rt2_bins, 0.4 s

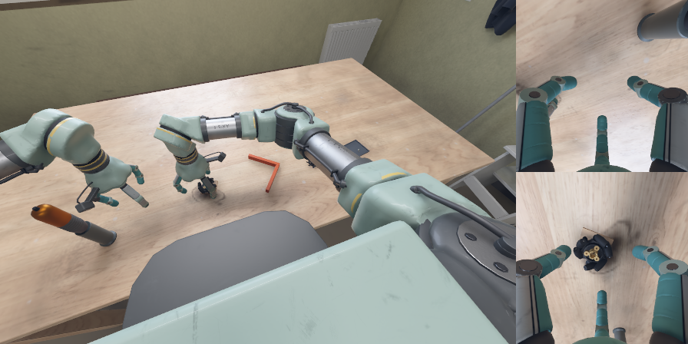R 459 53 811, 0 0 -100, -87 50 0, 100, tips 0 -58 147, 50 29 147, -50 29 147. L 452 241 867, -1 0 -100, -15 99 0, 83, tips 0 50 147, 43 -25 146, -43 -24 146. Base. Camera 95 -22 1346, 54 -19 -82, -33 -94 0

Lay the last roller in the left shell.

0 136 129 128 129 128 40 75 128 128 128 128 128 128 128 128 128 128 128 128 128 128 128 105 128 128 128 128 128 128 128 128 128 128 128 128
